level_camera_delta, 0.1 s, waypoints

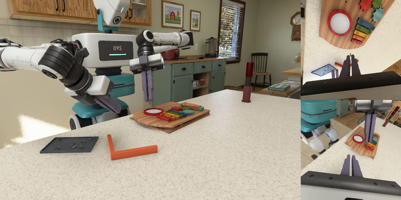R -122 187 625, 37 64 67, 91 -10 -40, 8. L -9 169 699, 5 85 -53, 96 -19 -21, 6. Base. Camera 283, 0 25 97, 100 2 0

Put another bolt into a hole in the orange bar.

R454511472485522543501 L564515501500489515499 B500500500
